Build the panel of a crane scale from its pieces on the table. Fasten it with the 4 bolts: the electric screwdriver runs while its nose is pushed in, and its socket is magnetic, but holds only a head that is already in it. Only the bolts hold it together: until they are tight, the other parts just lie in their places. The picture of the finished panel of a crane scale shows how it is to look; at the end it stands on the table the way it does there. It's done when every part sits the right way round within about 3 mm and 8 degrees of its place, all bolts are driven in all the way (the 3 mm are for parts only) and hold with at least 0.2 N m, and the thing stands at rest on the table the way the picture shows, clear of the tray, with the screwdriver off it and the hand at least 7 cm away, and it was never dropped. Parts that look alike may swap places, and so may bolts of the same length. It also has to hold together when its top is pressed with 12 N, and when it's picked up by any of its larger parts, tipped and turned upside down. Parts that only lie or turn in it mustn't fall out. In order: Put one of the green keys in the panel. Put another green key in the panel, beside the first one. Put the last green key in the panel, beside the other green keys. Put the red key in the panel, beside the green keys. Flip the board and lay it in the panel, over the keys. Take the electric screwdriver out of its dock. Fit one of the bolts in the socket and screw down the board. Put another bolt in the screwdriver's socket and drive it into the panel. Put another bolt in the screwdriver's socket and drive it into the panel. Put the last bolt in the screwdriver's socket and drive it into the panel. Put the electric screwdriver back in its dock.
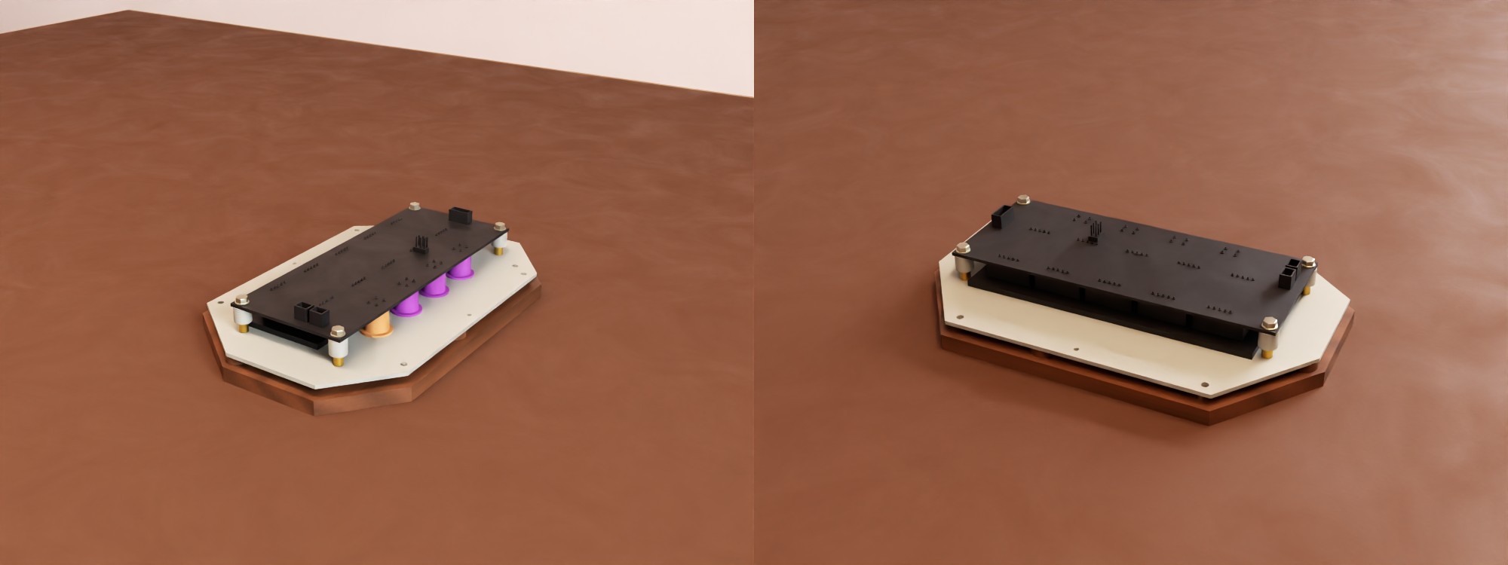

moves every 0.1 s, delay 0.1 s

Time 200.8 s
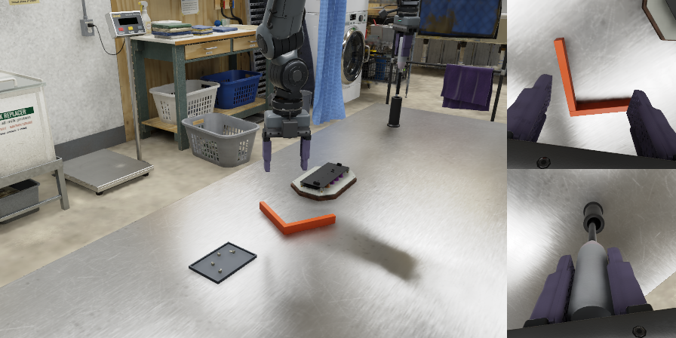C524 R630564657500600501478499597032e694459648 L515604483500600499598501522075e521472444

R474487469 L484492480500479500500
R473493467 L484492480500480500500
R474497467 L484492479500480500500
R477497472 L483491478500480500500
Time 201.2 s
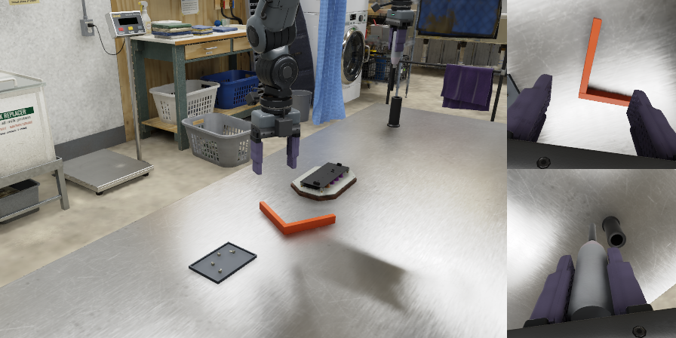C524 R618561642500600501478499597032e685459648 L508601474500600499586500551075e523467439

R483496480 L482490477500481500500
R489495487e487496499 L482491477500483500500
R495497493 L484493479500486500500e505492493
Re497498500 L487495484500491500500
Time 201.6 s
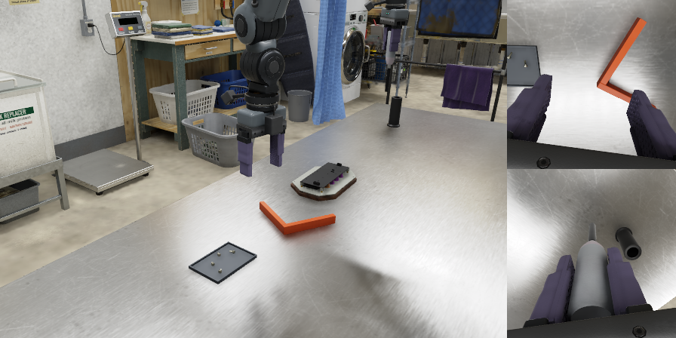C524 R614560637499600501478499597032e679458647 L501597465500600499572501569075e525462436

L495497491500496500500e504499495
L497498498
L500501500500500500500
hold
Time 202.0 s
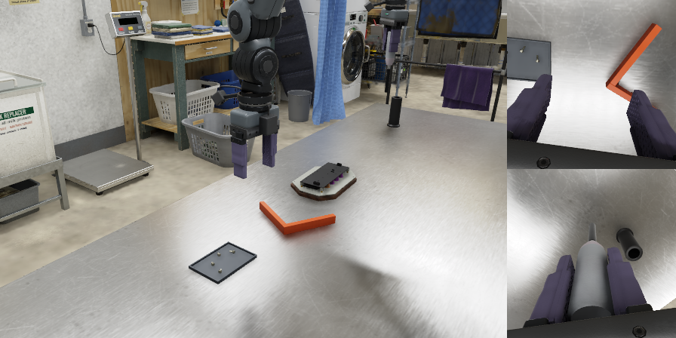C524 R615560637500600500478499597032e680459647 L500596462500600499569501572075e526462435

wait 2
R500499500
hold
R500502500 L500503501
R500510500 L500511501e500511500
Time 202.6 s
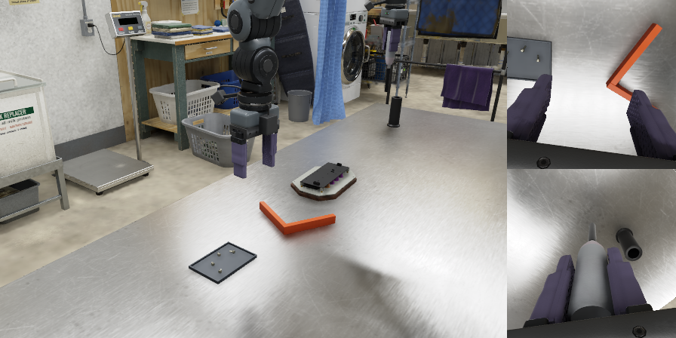C524 R614560637500600500478499597032e680459647 L500597462500600499569501572075e526462435

R500518500 L500519500e501520499
R501523499 L501523499e501524498
R500522500 L500523499e501523499
R500520501 L499520501e500521500
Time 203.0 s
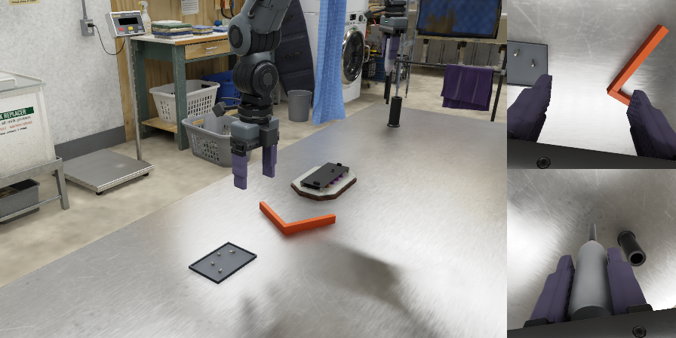C524 R615569637500600500478499597032e679469647 L500605462500600499569501572075e526472435

R500513501 L500514501
hold
R499500500
hold
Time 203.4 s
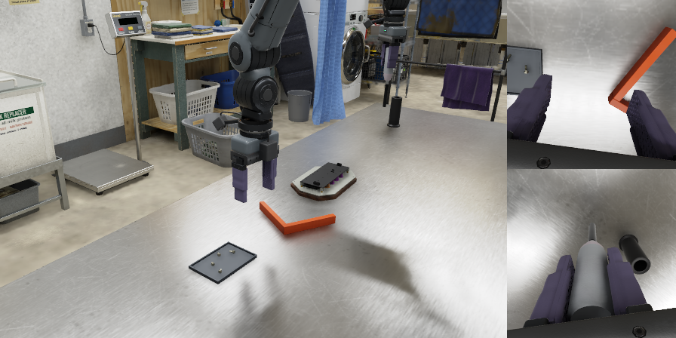C524 R614574637500600500478499597032e679472647 L500610463500600499569501572075e526475436

hold
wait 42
L500500500500500500519
L494502494500498500500
L484504484500496500500
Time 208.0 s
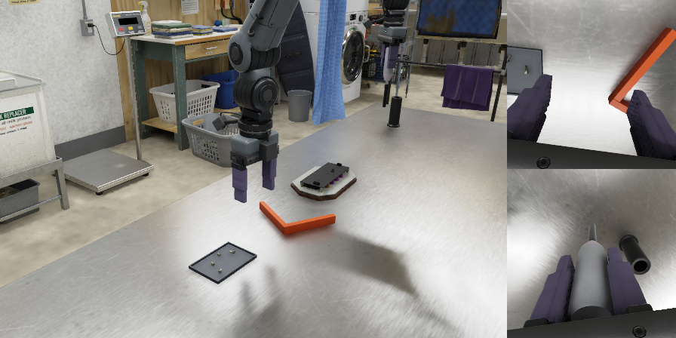C524 R614574637500600500478499597032e679472647 L499610461500600499568501573075e526475436

L474506474500492500500
L467508467500488500500
L464509465500487500500
L465509466500487500500
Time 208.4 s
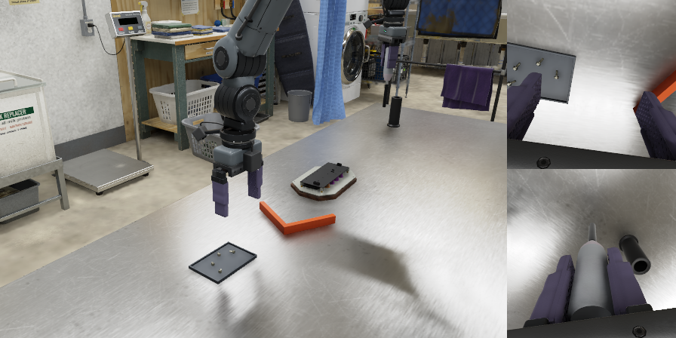C524 R614574637500600500478499597032e679472647 L486614448500600499556500583094e524479439

L470507472500489500500
L477505479500493501500
L486503487500497501500
L495501494
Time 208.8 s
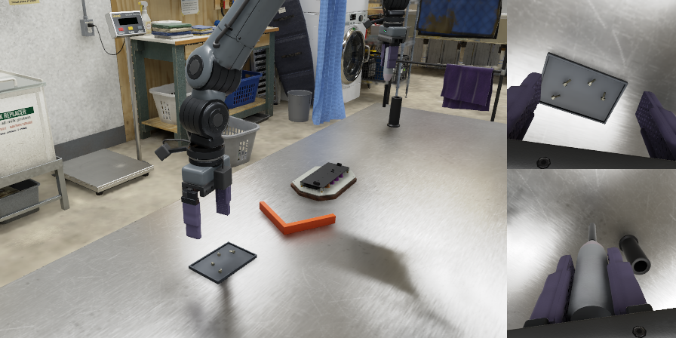C524 R614574637500600500478499597032e679472647 L476616438500600500546500589094e521485443

L498500499
hold
hold
hold
hold
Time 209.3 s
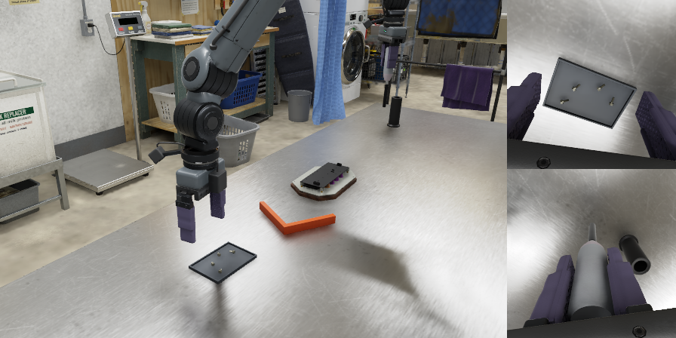C524 R614574637500600500478499597032e679472647 L475616437500600499546501589094e521485443

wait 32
L502501499500494500500
L505502496500485500500
L507503493500476500500
L508504491500470500500
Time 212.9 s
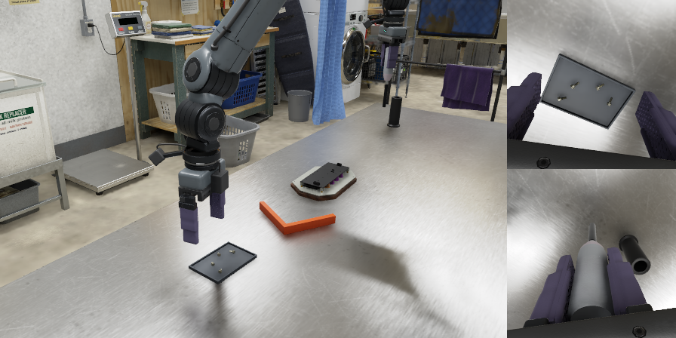C524 R614574637500600500478499597032e679472647 L477617436500600500531500595094e522485443

L508504492500467500500
L507504493500465500460
L506503494500465500460
L506503494500466500460
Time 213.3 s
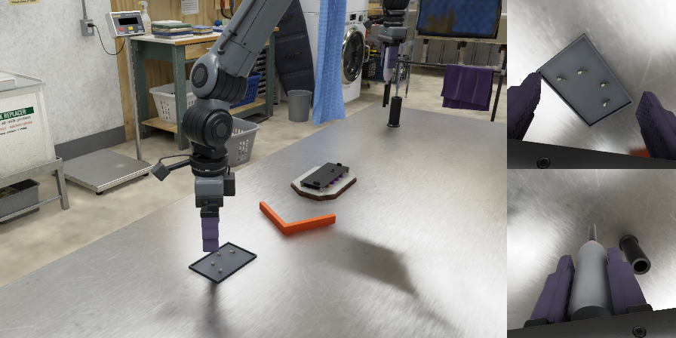C524 R614574637500600500478499597032e679472647 L480619432500600499474501597094e522485442

L506503493500466500500
L507503493501465500460
L506504495501465500460
L505505495500465500460
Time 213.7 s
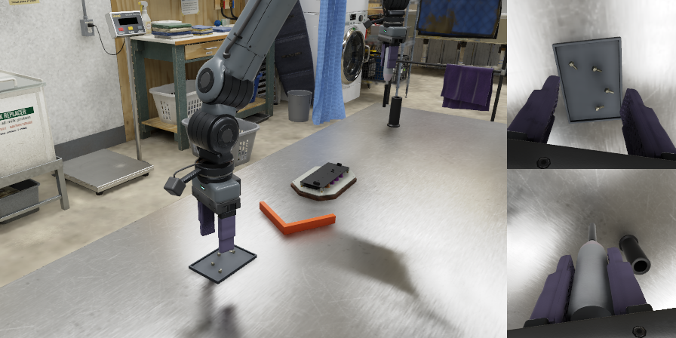C524 R614574637500600500478499597032e679472647 L483620430500600500433500575054e523485441

L505506497500466500460
L505507497500468500472
L503509498500475500500
L501513499500485500500
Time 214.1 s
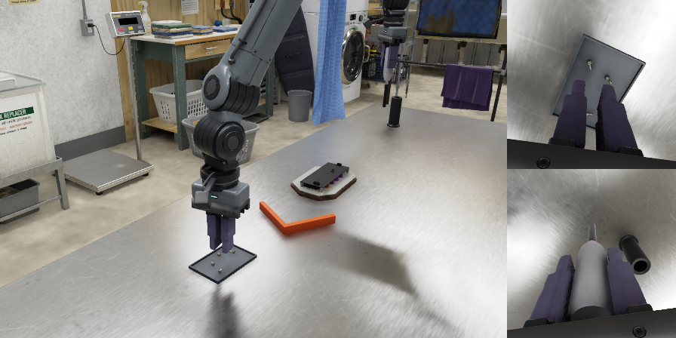C524 R614574637500600500478499597032e679472647 L485623428500600500406500534008e523488441

L501511500500493500500
L500506500
hold
L500500500500500500500
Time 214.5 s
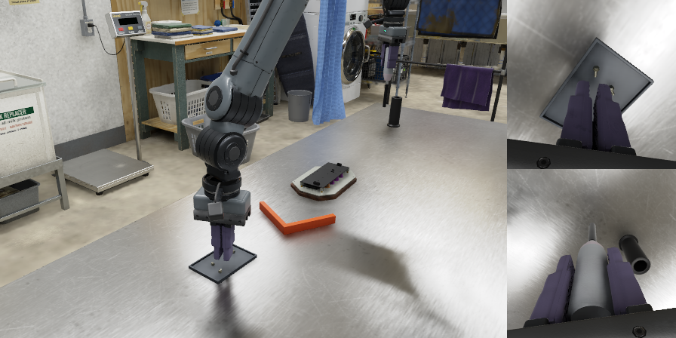C524 R614574637500600500478499597032e679472647 L485626428500600500403500524008e523491443

L500500500
hold
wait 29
L500502500500502500500
L500508499500505499500e498508507
